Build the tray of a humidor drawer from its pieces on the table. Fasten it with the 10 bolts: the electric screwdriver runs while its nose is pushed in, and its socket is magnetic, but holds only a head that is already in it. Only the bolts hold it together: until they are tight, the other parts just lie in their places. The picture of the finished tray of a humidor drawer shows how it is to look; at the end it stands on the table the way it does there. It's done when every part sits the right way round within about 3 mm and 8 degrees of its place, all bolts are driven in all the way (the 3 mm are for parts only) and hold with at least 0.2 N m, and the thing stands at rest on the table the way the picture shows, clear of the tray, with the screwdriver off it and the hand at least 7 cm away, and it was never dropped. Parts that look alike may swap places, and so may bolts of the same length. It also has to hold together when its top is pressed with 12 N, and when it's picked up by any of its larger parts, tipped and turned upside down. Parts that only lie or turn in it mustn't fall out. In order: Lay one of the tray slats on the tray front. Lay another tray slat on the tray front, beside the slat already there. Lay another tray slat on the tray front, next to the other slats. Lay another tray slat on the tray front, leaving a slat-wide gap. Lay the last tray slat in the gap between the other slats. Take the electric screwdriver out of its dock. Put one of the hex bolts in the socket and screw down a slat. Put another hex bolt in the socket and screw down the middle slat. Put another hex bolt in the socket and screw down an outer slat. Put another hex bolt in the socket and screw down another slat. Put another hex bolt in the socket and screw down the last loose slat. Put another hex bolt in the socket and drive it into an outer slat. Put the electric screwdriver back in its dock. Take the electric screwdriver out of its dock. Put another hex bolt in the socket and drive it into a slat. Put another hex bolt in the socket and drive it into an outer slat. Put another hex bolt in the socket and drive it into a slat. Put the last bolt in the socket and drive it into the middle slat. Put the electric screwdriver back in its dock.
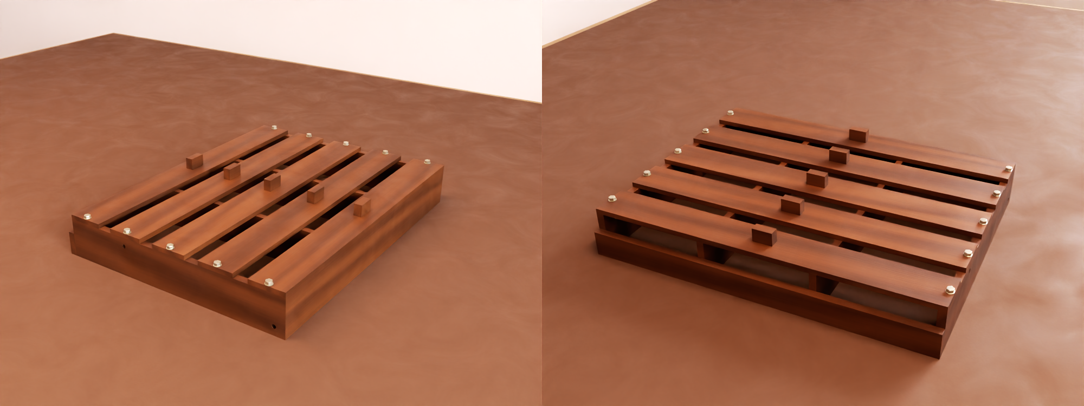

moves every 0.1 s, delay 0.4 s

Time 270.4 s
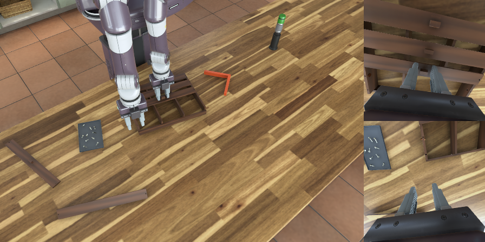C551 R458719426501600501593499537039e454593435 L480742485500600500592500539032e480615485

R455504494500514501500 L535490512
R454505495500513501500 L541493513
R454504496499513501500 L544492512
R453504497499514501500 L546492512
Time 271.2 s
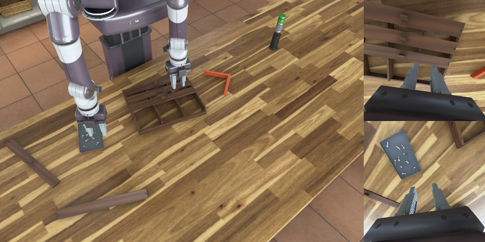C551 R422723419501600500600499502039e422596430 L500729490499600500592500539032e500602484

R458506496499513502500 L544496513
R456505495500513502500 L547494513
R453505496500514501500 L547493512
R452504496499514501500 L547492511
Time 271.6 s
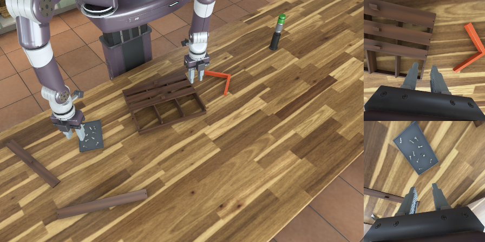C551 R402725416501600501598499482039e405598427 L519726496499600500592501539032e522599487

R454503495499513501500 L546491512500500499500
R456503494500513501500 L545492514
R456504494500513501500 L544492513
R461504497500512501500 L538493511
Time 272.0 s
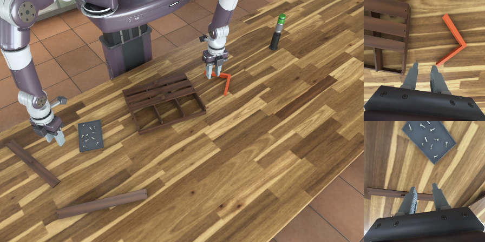C551 R383727413500600500593500463039e392603430 L538724501499600500592501539032e542597496

R470502498499509501500 L529495508
R481501499499505501500 L519497505
R491500500500502501500 L509499503
L503499502
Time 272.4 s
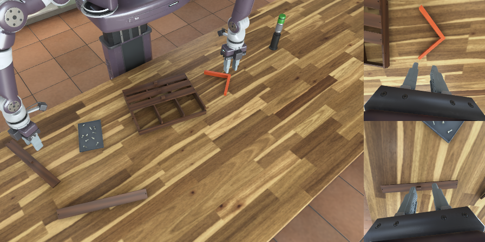C551 R364729410500600500584500446039e382609435 L557720507500600500592500539032e556593508

hold
hold
hold
hold
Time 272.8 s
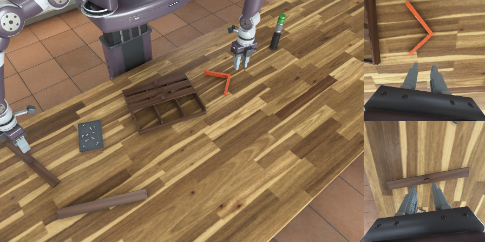C551 R355730409500600500579500438039e378614438 L566719509500600500592500539032e560592513

hold
hold
hold
hold
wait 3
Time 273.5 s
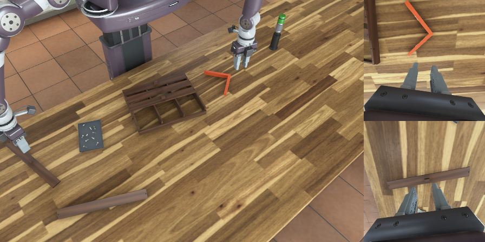C551 R355730409499600500579501438039e378613438 L566719509500600500592500539032e561592513

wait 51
R501499501500500500492
R501503500
R501508499
R502515499
R503521499499500499500
R503525500
R502525501
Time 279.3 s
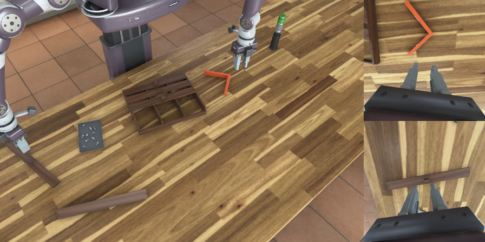C551 R355732409499600500579501438031e378614437 L566719509500600500592500539032e561592513

R502522501
R502519501
R501514500
R500511500
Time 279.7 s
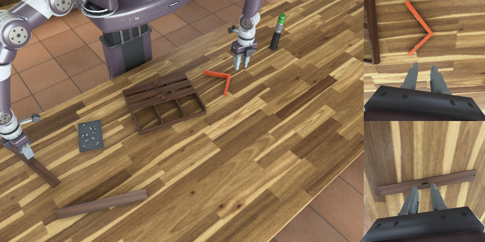C551 R356742408501600500579500438031e379624437 L566719509500600500592500539032e561592513

R499508500500499500500
R499505500
R500502500
hold
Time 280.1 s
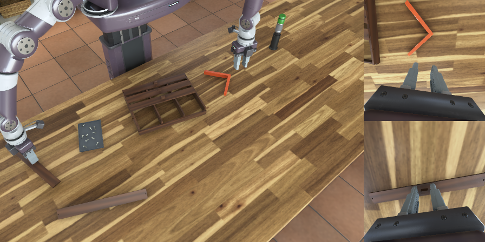C551 R357750408500600500579500438031e380633438 L566719509500600500592500539032e561592513

hold
R500499502499500500469
hold
R500499501500500500500
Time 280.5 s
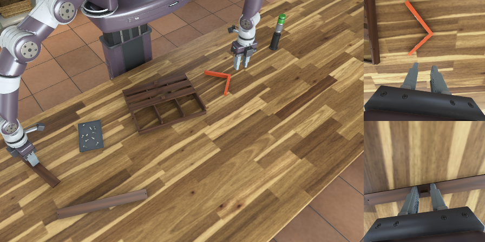C551 R357752408501600500579500439031e381637439 L566719509500600500592500539032e561592513

hold
hold
hold
hold
hold
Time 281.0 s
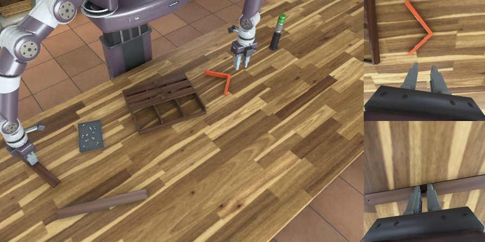C551 R356752408501600500579499439017e381637439 L566719509500600500592500539032e561592513

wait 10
R500497501
R500492501
R500483500
R499471500
R500465501
R503464502
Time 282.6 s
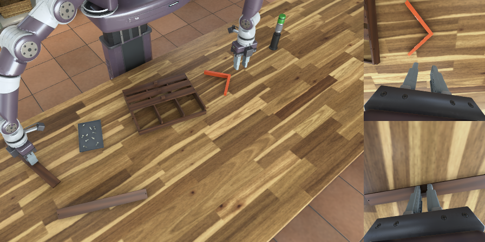C551 R356752408501600500579499439017e381637439 L566719509500600500592500539032e561592513

R510469505501498500500
R521478509501495500500
R532488513500493499500
R540495516500492499500
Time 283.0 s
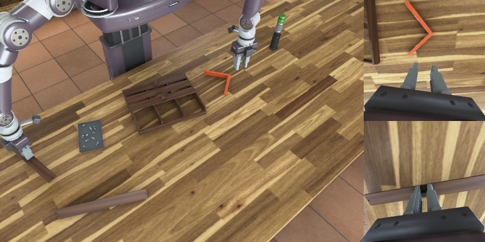C551 R356740407500600499579499439017e379625437 L566719509500600500592500539032e561592513

R545499517500491500500
R545500517500490500500
R543500517500490499500
R540499517500491499500
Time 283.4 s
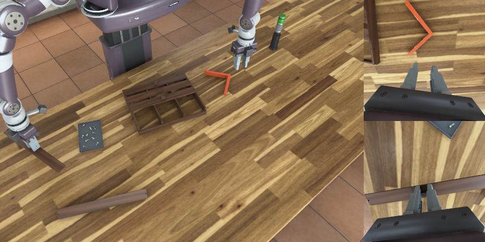C551 R367732411500600499584500445017e382612435 L566719509500600500592500539032e561592513

R538499517500491499500e525497499
R539499517500491499500e532499509
R542497517500490499500e537499516 Le500500501
R545496519500490499500e540498520
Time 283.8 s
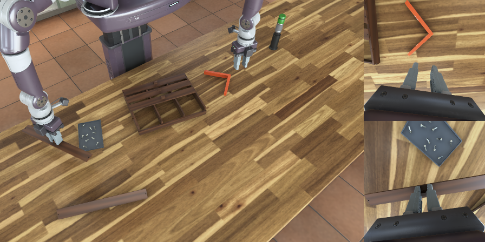C551 R386732419500600500591500458017e391607431 L566719509500600500592500539032e561592513

R547497520500490499500 L501500501e503501498
R546499519501490499500
R545498516500490499500
R545500516500490499500
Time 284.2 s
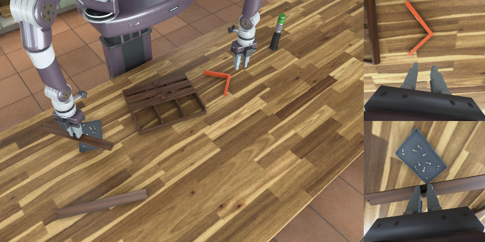C551 R403732426500600500596500471017e404606434 L566718509501600500592499539032e560592514

R544498515500490499500
R544498515500490498500
R543500516500490498500
R544499517500490499500
